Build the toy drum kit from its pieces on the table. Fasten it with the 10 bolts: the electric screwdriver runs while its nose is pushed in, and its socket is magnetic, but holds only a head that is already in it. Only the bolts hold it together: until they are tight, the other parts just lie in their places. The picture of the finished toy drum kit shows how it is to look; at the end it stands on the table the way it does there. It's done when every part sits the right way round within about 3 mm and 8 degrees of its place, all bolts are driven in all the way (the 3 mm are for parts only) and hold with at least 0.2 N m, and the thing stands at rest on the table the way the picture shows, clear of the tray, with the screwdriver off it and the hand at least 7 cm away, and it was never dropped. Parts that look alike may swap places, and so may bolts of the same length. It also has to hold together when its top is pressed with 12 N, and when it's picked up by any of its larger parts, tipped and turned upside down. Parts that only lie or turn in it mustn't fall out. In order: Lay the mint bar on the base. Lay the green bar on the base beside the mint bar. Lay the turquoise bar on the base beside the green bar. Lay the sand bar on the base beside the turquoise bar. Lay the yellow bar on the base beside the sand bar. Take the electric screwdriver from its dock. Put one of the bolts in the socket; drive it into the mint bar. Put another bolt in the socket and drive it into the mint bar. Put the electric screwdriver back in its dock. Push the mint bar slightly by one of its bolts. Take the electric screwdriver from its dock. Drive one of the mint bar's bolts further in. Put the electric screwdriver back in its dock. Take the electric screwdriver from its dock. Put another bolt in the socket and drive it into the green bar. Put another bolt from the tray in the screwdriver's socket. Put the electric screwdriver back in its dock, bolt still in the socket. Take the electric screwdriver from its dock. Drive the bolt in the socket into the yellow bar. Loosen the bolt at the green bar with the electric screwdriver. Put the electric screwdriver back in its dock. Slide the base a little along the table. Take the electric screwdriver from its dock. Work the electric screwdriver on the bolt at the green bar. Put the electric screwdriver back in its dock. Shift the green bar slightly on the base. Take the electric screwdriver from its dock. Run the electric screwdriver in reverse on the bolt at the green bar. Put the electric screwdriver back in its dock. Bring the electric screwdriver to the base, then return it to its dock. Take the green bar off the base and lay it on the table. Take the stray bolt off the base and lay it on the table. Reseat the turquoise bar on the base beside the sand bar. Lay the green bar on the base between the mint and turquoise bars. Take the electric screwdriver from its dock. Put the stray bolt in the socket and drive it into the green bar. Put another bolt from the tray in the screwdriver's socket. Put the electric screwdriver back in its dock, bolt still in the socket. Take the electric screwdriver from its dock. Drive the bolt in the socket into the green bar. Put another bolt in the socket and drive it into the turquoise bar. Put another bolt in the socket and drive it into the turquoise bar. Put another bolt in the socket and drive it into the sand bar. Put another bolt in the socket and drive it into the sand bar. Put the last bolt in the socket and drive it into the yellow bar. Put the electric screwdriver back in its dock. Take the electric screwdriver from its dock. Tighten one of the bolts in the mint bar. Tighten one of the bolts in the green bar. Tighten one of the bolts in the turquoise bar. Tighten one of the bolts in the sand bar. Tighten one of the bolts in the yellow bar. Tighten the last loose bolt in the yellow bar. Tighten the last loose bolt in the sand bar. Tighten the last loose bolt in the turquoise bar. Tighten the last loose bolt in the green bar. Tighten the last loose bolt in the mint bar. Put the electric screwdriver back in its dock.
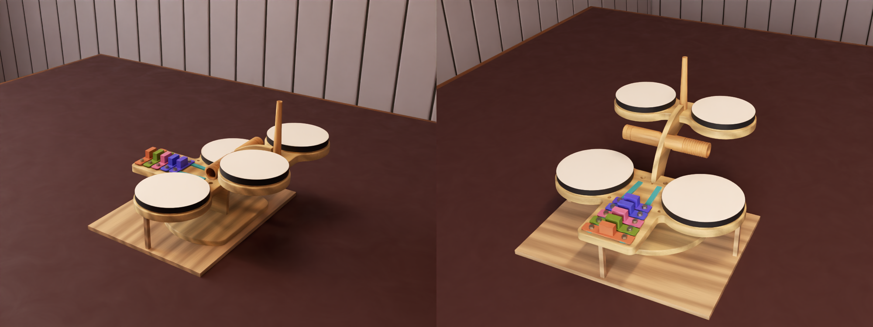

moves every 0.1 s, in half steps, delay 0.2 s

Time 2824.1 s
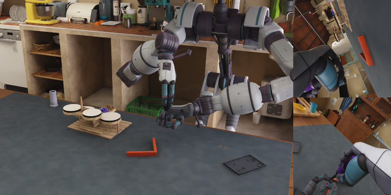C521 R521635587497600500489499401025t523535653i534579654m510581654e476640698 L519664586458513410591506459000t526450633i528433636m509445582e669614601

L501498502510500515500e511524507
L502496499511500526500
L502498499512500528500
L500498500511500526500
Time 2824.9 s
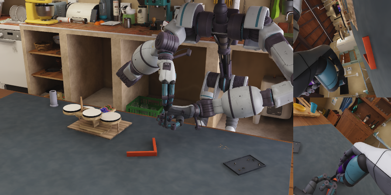C521 R521634587497600500489499401025t523535653i534579654m510581654e476640698 L519664587456513411588528461000t526450633i528435635m509445582e673624605

R500492500 L500500500495500489500
R500492500 L501500502
R500490500
R499484503
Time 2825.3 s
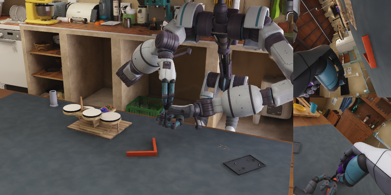C521 R521633587497600500489499401025t523535653i534579654m510581654e476640697 L519664586457513411589520460000t525449633i528435635m509445582e672621603

R498478501
R498472501
R500468500 L500502500t500497498
R500470500 Li500502499m500499499
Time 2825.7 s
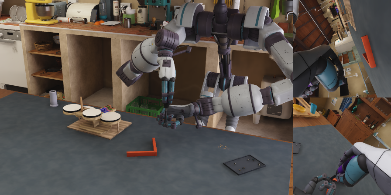C521 R521630588497600500489499401025t523535653i534579654m510581654e475638696 L519664587457513411589520460000t525449633i528435634m509445582e672621603

R500478500 Lm500499498
R500488500 Lm500499498
Lm500500498
hold
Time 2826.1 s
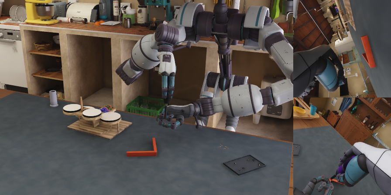C521 R521625587497600500489499401025t523535653i534579654m510581654e475636694 L519664586457513411589520460000t525449633i528435634m509444580e672621604

hold
hold
hold
hold
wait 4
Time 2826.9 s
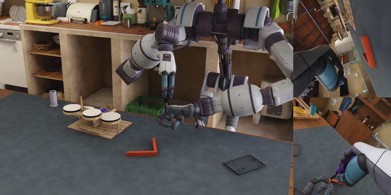C521 R521625587497600500489499401025t523535653i534579654m510581654e475636694 L519664587457513411589520460000t525449633i528435634m509444579e672621604

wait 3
Ri498491497
R501496502
R498488504t502524493
R492478510m499486494
R483468522t501524492i498490497
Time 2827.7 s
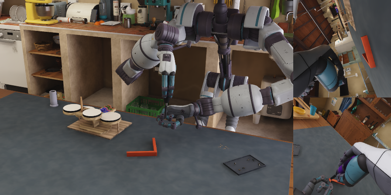C521 R520625588497600500489499401025t523535653i533579654m510581654e475636694 L519664586457514411589520460000t525449633i528435634m509444579e672621604

R474460537
R457462552t501525492
R443470564499500498500e455490556
R432488573 Lt500499499i500501500m500500502
